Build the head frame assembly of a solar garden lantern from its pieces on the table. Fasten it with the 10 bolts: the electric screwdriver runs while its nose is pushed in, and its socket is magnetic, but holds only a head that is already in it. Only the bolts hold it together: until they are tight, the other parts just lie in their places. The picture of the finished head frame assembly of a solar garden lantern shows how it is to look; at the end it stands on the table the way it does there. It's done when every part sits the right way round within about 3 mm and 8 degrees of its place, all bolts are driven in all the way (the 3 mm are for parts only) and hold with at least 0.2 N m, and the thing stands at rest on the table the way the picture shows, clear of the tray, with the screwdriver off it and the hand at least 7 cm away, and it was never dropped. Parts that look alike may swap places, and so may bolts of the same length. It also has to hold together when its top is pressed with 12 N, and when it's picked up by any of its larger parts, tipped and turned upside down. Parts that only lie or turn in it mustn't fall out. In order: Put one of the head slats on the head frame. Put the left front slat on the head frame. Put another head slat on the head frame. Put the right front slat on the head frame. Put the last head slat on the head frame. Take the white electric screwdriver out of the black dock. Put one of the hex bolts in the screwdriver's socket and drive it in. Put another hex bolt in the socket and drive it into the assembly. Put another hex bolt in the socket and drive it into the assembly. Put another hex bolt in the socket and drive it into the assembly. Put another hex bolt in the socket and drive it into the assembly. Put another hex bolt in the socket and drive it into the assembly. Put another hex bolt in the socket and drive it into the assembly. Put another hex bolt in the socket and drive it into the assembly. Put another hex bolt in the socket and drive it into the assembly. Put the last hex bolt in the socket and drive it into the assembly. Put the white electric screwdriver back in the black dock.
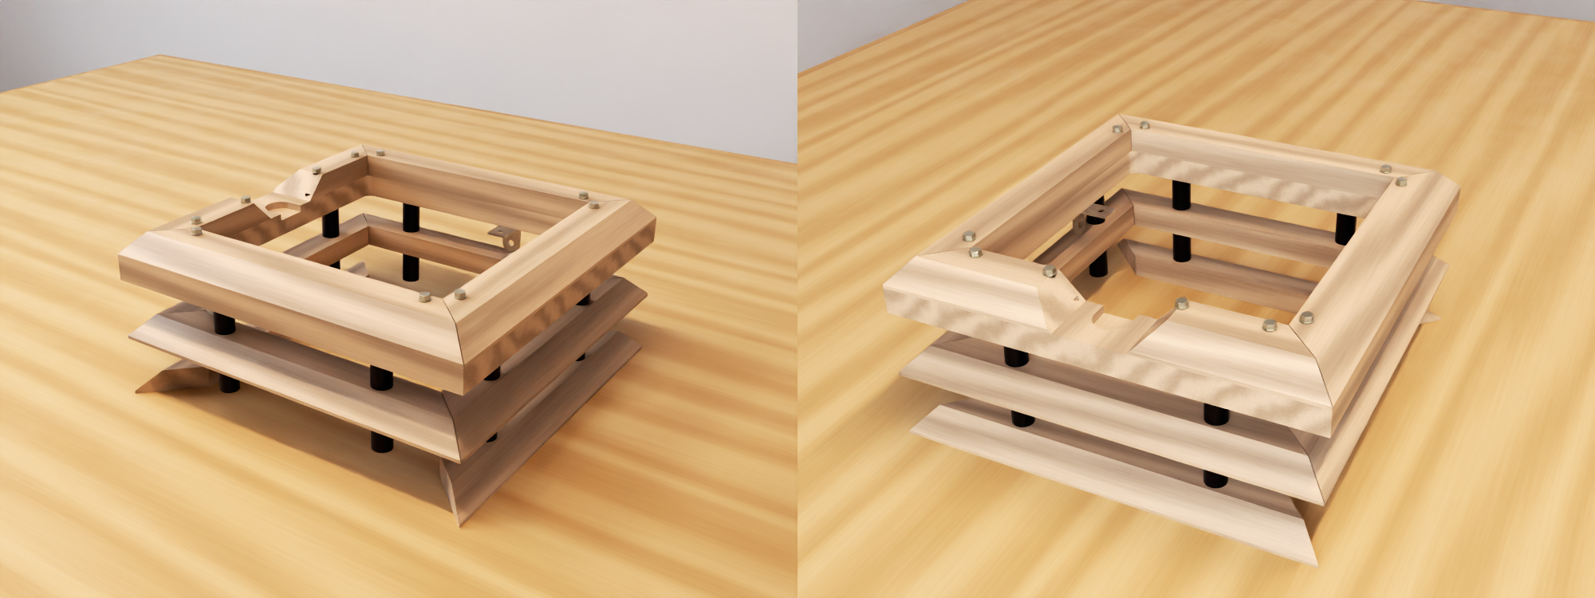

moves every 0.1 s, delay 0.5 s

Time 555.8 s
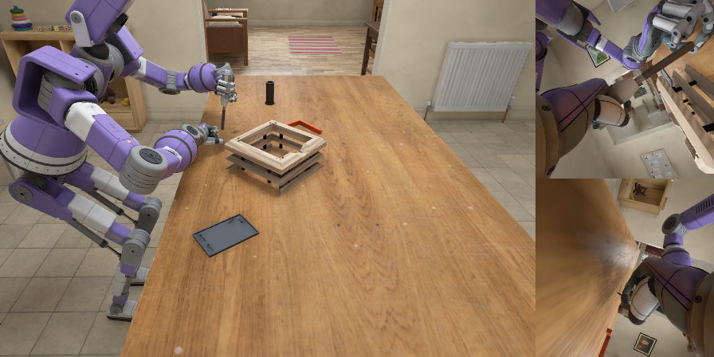C533 R458646550580539546448504585000t518539607i519551607m506544569r490540562e422608436 L474602547571505430569515571000t535437603i520463569m506464568r491468564e395620629

R500502500 L500505499i501492489
L500502499m500490490
hold
hold
hold
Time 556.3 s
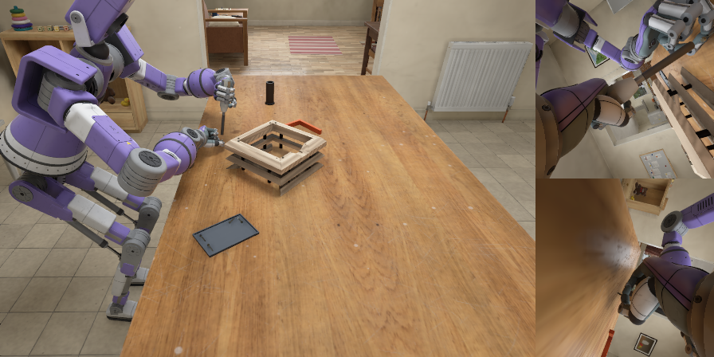C533 R458648550580539546448504585000t517539607i519551607m506544569r490540562e421610436 L474607545571505430569515571000t535437603i520463569m505464568r491468564e394623627

Lt499497498
Lm501490489
Lt499496498
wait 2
Lt499498499
hold
Rt501505498i501496498m500500499r500501499
Rt501505497m500500497r500501497 Lt499498499
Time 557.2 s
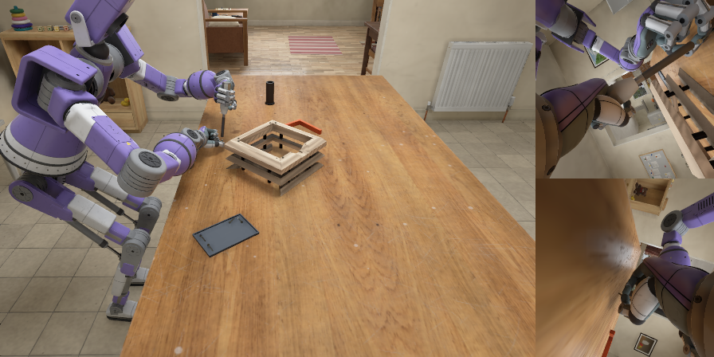C533 R458649550580539546448504585000t517539607i519551607m506544570r490540562e421610436 L474608545571505430569515571000t535436603i520463569m506464568r491468564e394623627

Ri501495497
Rm500500497r500501497 Lm500490490
Rm500500497r500501497
hold
Rm500501498r500501498
Rm500501498 Lt499497498
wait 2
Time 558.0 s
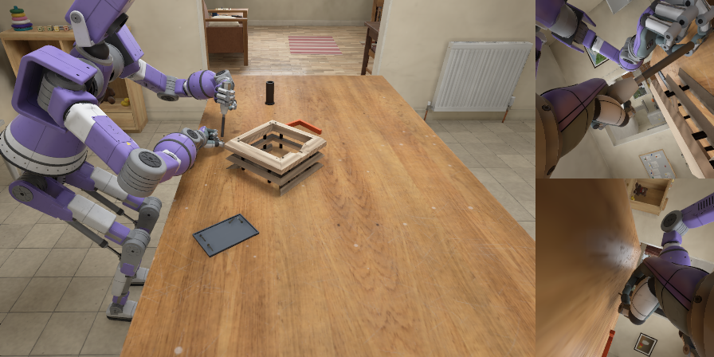C533 R458649550580539546448504585000t518539606i519551608m507544565r490542558e421610436 L474608545571505430569515571000t535436603i520463569m506464568r491468564e394623627

Lt499496498
hold
Lt499497498
Lt499498499m499490489
hold
Lt499499499
Lt499498499
hold
Lt499497498
Lm500490490
Lt499496498
hold
Lt499496498
Lt499498499m501490490
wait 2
L501500499501500502500t499498499
L503503496501500503500
L505506495501501504500
L505507496501501505500
L503505498
L501504499501500502500
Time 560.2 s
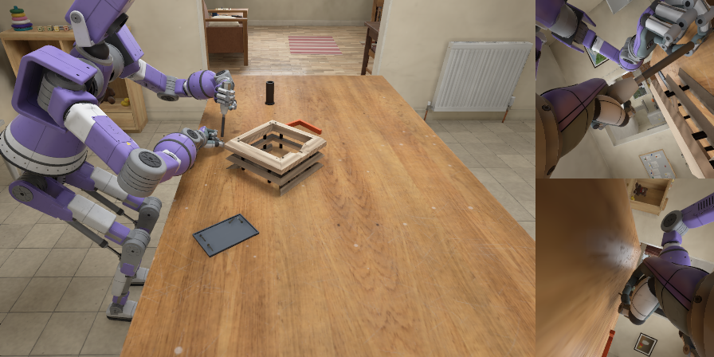C533 R458649550580539546448504585000t518539606i519551608m507545563r490543556e421610436 L474608545571506430569515571000t535436603i520463569m506464568r491468564e394623627

L500504499
L500503499m500490489
L500502499
L499503499
L499505499t499497498
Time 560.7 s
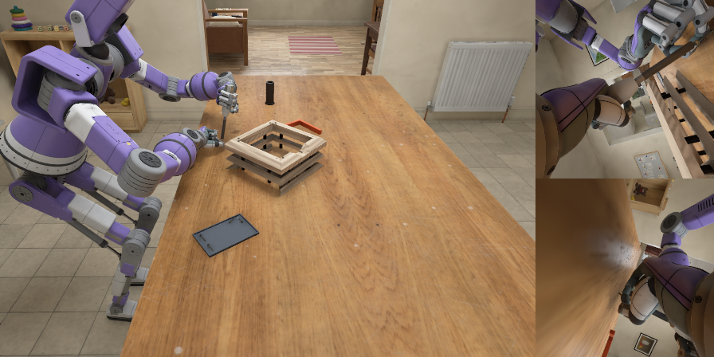C533 R458649550580539546448504585000t518539606i519551608m507545563r490543556e421610436 L476611543570510429569518570000t535436603i520463569m506464568r491468564e396624625

L499505499
L499506498
Rt501505498 L499506498m500490489
L499504499t499497498
L499499501
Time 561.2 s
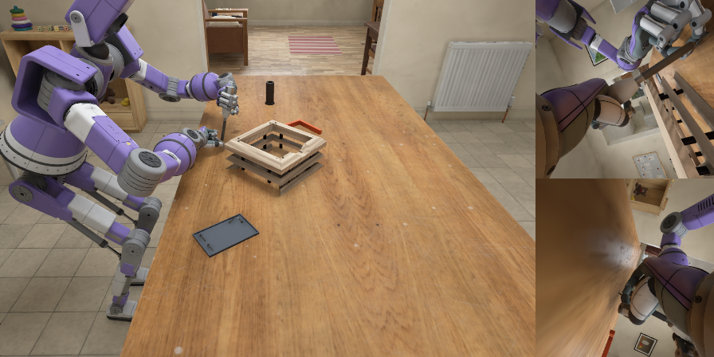C533 R458649550580539546448504585000t518539606i519551608m507545563r490543556e421610436 L476612543570511429569518570000t535436603i520463569m506464568r491468564e396624625

R501500500 L500496501
L500495502
Rt500504498 L500494502t499498499
L500493501
L501494501
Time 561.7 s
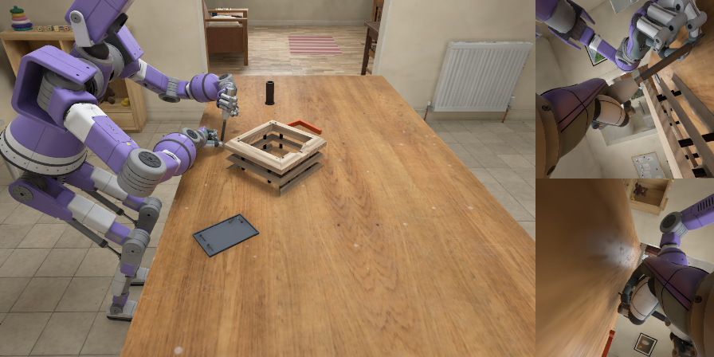C533 R457649550580539546448504585000t518539606i519551608m507545563r490543556e421610436 L475613542570512429569518570000t535436603i520463569m505464568r491468563e396624625

L501495501
hold
hold
hold
L500499500m499490490
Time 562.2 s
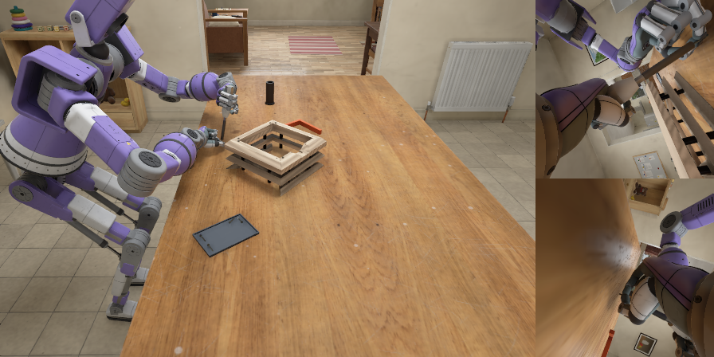C533 R458648550580539546448504585000t518539606i519551608m507545563r490543556e421610436 L476611543570510429569518570000t535436603i520463569m506464568r491468564e396624625

Lt499497498
hold
Lm500490490
Lt499496498
Ri501494496
Lt498496498
hold
Lt499498499
Lt500499499
hold
Lm501490490
Lt499498499
Lt499497499r499489489
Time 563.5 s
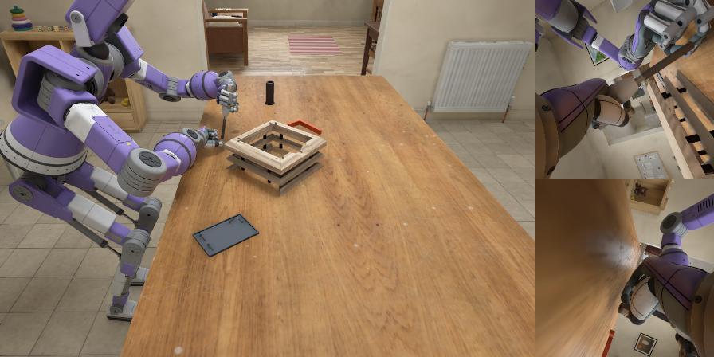C533 R458649550579539546448504585000t518539606i519551608m507545563r490543556e421610436 L476610543570510429569518570000t535436603i520463569m505464568r491468564e396623625

hold
hold
Lt498496498i502493489
Lt499497498
Lt499498499
Lm500491489
hold
hold
Lm499490489r498490488
hold
Li501492489
Rt501504499
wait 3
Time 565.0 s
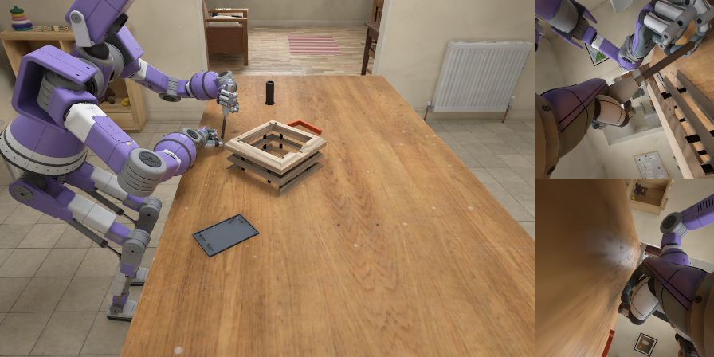C533 R458649550580539546448504585000t518539606i519551608m507545563r490543556e421610436 L476610543570510429569518570000t535437603i520463569m505464568r491467564e396623625

Lr499489488
Lm500490490
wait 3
Lm501490489r499490488
hold
hold
Rt500502499i500497498
Rt500499500i500501500 L500498500
L500496500i501492489
Rt500498500i500502500 L501495500
Rt500497500i499503500 L501492501
R499499500t500496500i499504500 L501488502m500490490
R498499499t500496500i499507500m500500502r500498504 L501484502e504491505
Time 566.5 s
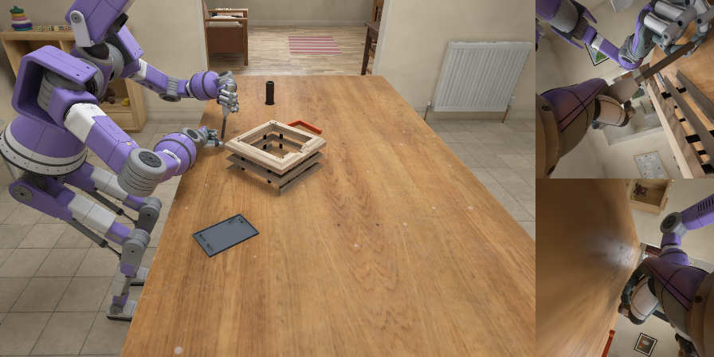C533 R458649550579539546448504585000t518539606i519552608m507545563r490543556e421610436 L476610543570510429569518570000t535437603i520463569m506464568r491468564e396623625

R497499498t500498500m500498507r500497506 L502481501500499500500
R497498498m500499509r500497507 L506477497501497500500r500489488
R496497498m500499507r500499506 L511474491502495499500
R495495497m500500502 L517472484502493499500m499490489e520485499
R493492495m500500502 L522470477502491499500
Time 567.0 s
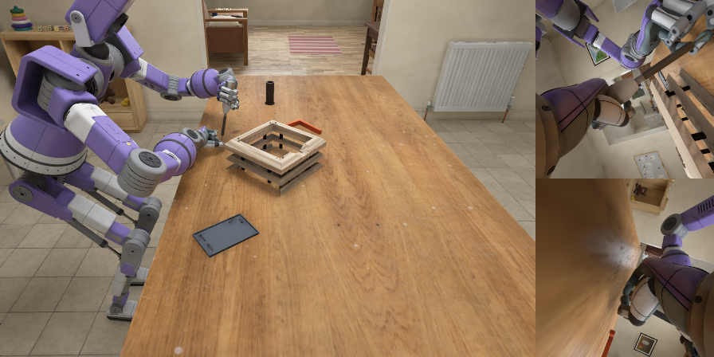C533 R457649550580539546448504585002t518534606i518557608m507545563r490543557e421610436 L476605544570511429569518570000t535437603i520463569m506464568r491468564e398621626

R492487492499502501500m500500502r500500501 L524470474502489498500
R492482489499505502500 L524470472503488498500r499490488
R496478486498510505500m500501502 L524472471503487498500e530469492
R502477482497516508500 L525476471503487498500
R511476480496521510500e506486499 L527484470503487498500
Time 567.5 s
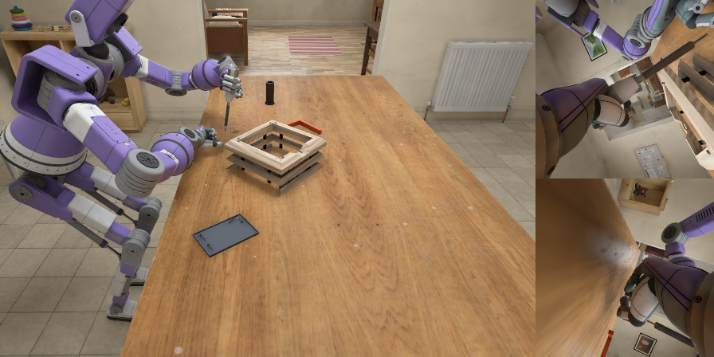C533 R455646548580539546448504585003t518534606i518561608m507543572r490540565e420609434 L484591537577511437561515578000t535437603i520463569m505464568r491467564e407614625

R520475479496525511500 L529490468504486498500m500490490r498490488
R524475480496526513500 L529494466504486499500
R525474480498527514500 L530497464504485499500
R523473478499528514500 L531498463504485498500m501490490
R520474474500528514500 L532499461504484498500
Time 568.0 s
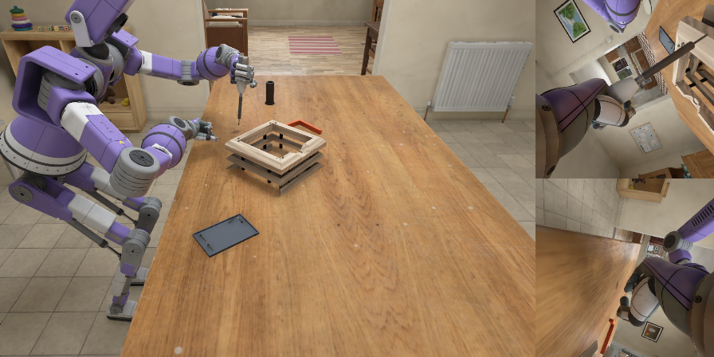C533 R454637540583548530464504593004t518534606i518561608m507544574r490540566e420603430 L496579524589510454545509589000t535437603i520463569m505464568r491467564e423601618

R513477471502527513500e508481502 L531500464504484499500
R508478467503528513500 L530502466504485499500
R503482463504528513500 L525504472503487499500r499490488
R499485462505527513500 L518506479502490500500
R496488462507527511500 L510508487502494501500
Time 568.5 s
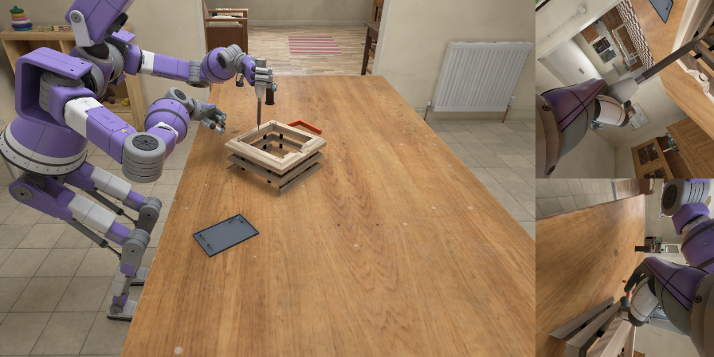C533 R465624527573568489511504599004t518534606i518561608m507544574r490540566e427595435 L512577506597508479521501598000t535437603i520463569m505464568r490467563e435601593

R496491460508527510500 L505507494
R495492459509527510500e484492479 L502505499500499500500
R495492461510527510500
R496491463511527508500 L500500500
R498492464511527507500
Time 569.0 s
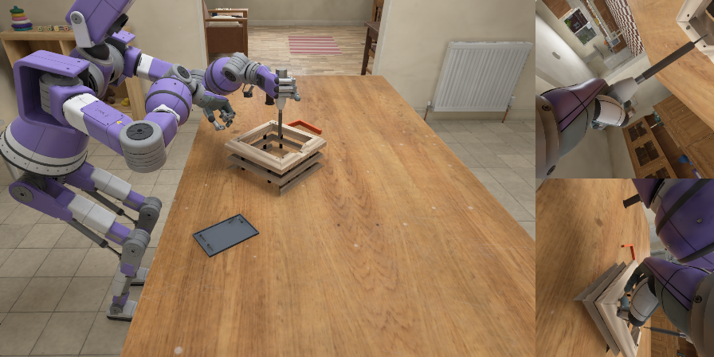C533 R466615507542584467557504582004t518534606i518561608m507544574r490540566e425588430 L525578492600506501499496600000t535437603i520463569m506464568r491467563e438601570

R501493465512527506500 Lr500490488
R504493465513527505500 Lm500491489
R506493465512527503500
R506492464513527502500e477493483
R506493464513527501500
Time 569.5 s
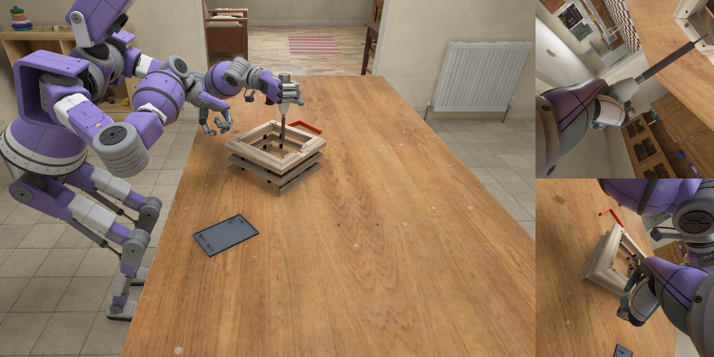C533 R462611485508596473591504541004t518534606i518561608m507544574r490540566e416585419 L526580491600506502498496600000t535437603i520463569m506464568r491467563e437602569

R506493464514528499500
R507494465513527497500 Lm499490490
R507493466512526496500
R506493468511525496500 Lr499490488
R504494472510522496500
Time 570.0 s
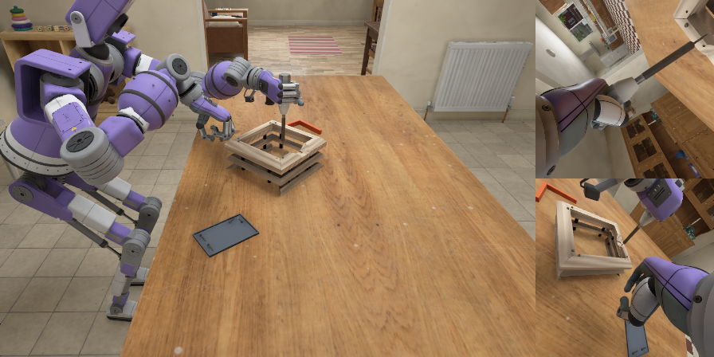C533 R464607469495600495600505498004t518534606i518561608m507544574r490540566e403583410 L526580491600506502498496600000t535437603i520463569m506464568r491468563e437602569

R503496478508517496500
R502497486505511497500 Lm500490490
R501499492502507498500
hold
hold
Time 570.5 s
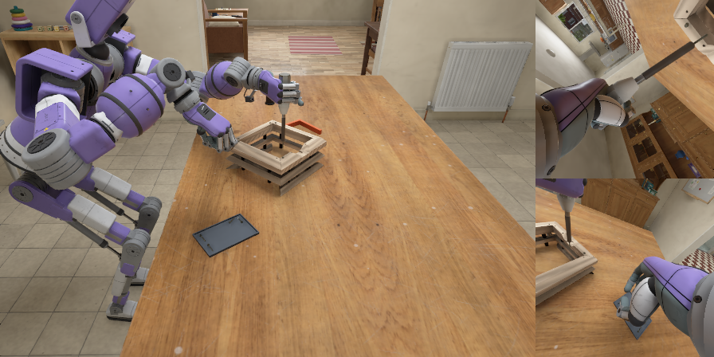C533 R467603450506598520586505450004t518534606i518561608m507544574r490540566e391580404 L526580491600506502498496600000t535437603i520463569m505464568r491468563e437602569

hold
hold
R500499500 Lm501490490
hold
Lr498490488
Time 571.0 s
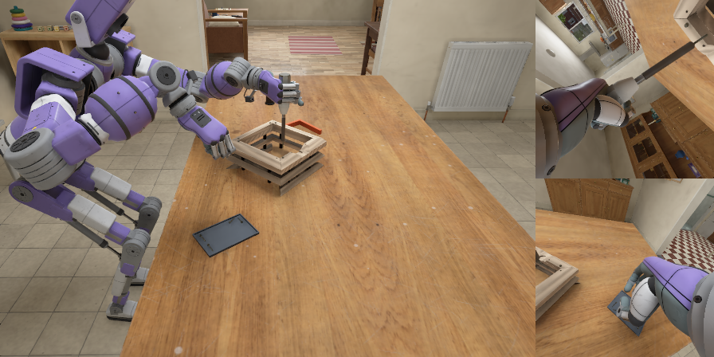C533 R468603446512596524580505440004t518534606i518561608m507544574r490540566e388580403 L526580491600506503498496600000t535437603i520463569m505464568r491468563e437602569

hold
hold
hold
Lm500490490
Lr499489489
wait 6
Lm499490490r500490488
hold
L501500499
L504501499
L508501497500500501500
L511501496
L512502495e503489494
